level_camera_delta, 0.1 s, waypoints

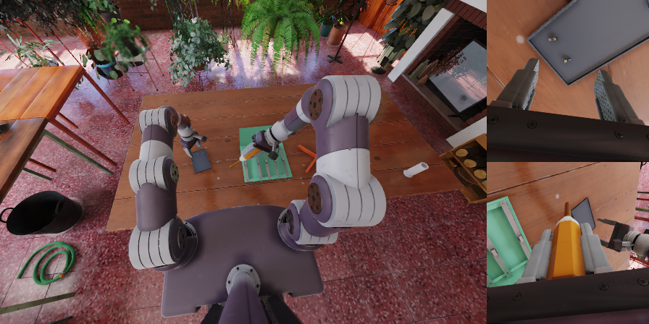R 23 586 376, -64 77 -6, -76 -64 -9, 33. L -281 780 526, 0 100 -1, -44 -1 -90, 70. Base. Camera 1595, 0 87 50, 100 0 0

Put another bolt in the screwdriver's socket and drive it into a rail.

R501500500500500499467 L501495501500437500500 B500500500
